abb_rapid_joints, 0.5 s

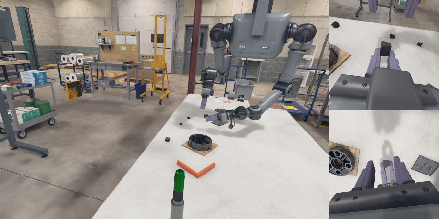R joints -20 -8 7 128 -35 -108 -73, 298 -236 179, 2 -9 -100, -99 -14 0, 44. L joints -5 -2 -32 73 -45 -10 -21, 293 -196 92, 12 -93 -34, -99 -11 -5, 20. Torso joints 558. Base. Camera 1428 5 549, -85 -39 -34, -43 90 4
T_ROB_R: MoveAbsJ [-20.4,-8.2,6.5,127.7,-35.4,-107.9,-73.1], vmax, fine, tool0;
T_ROB_R: g_MoveTo 43.8;
T_ROB_L: MoveAbsJ [-4.6,-2.4,-31.7,73.0,-45.3,-10.0,-21.2], vmax, fine, tool0;
T_ROB_L: g_MoveTo 19.5;
Set_torso [557.8];
Set_base [0.0,0.0,0.0];

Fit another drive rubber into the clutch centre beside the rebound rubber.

T_ROB_R: MoveAbsJ [-21.8,-5.6,4.7,125.1,-36.2,-104.2,-69.2], vmax, fine, tool0;
T_ROB_L: MoveAbsJ [-3.7,-3.5,-30.8,68.8,-47.5,-4.8,-20.4], vmax, fine, tool0;
T_ROB_L: g_MoveTo 11.7;
